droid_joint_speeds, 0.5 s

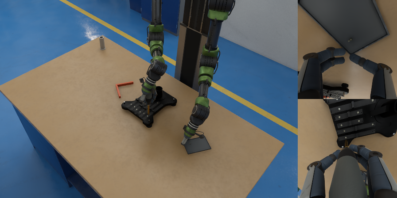R joints -45 14 88 -30 -79 -129, 476 99 183, -5 -2 -100, -99 12 4, 19, tips 0 -22 144, 12 13 146, -12 14 147. L joints 31 -2 80 24 -50 155, 440 374 21, -6 -20 -98, 97 22 -11, 9, tips 0 13 129, 12 -12 130, -12 -12 130. Torso joints 748. Base. Camera 1298 857 1330, -52 -48 -71, -69 72 2

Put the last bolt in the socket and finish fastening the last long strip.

[0.00, 0.00, 0.00, 0.00, 0.00, 0.00, 0.97, 0.000, 0.000, 0.000, 0.000, 0.000, 0.000, 0.000, 0.000, 0.000, 0.03, 0.01, -0.02, 0.01, 0.00, -0.02, 0.93, 0.000, 0.000, 0.000, 0.000, 0.000, 0.000, 0.000, 0.000, 0.000, 0.000, 0.000, 0.000, 0.000]
